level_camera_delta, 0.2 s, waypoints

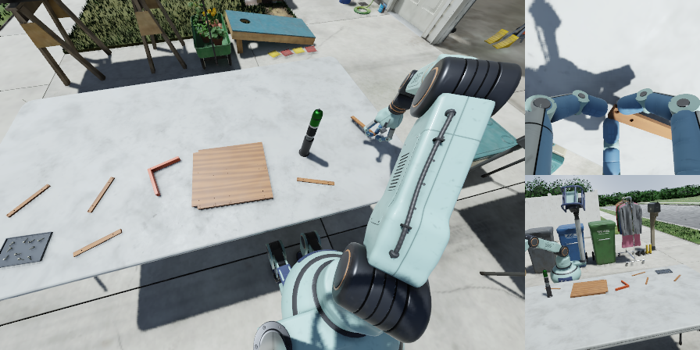R 509 621 532, 0 100 0, -42 1 91, 15, tips 0 -14 131, 14 6 132, -15 7 132. Base. Head -14 62. Camera 650, 0 88 47, 100 0 0

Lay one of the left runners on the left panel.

R500431500500499500486t500500500i496499498m504499498 B499500500 E499499
